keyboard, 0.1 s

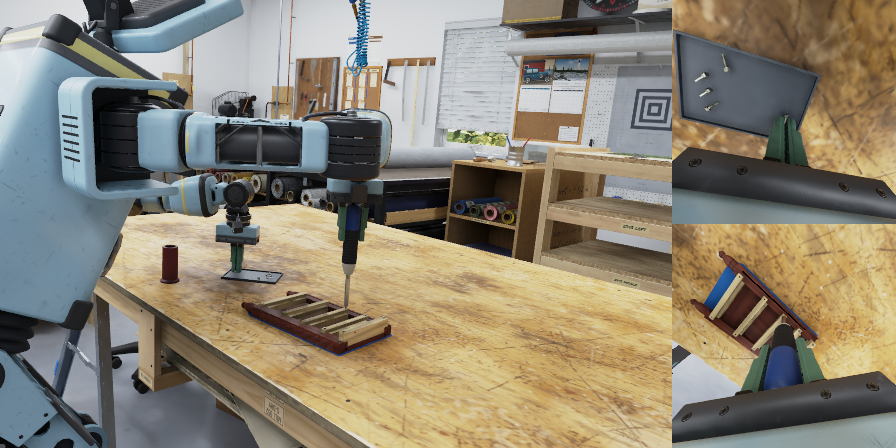R 49 251 1182, 0 100 -1, 98 0 22, 32. L -247 432 1508, -1 100 0, -100 -1 8, 2. Base. Camera 447, 1 19 98, 100 -6 0

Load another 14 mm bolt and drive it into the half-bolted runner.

R> x32
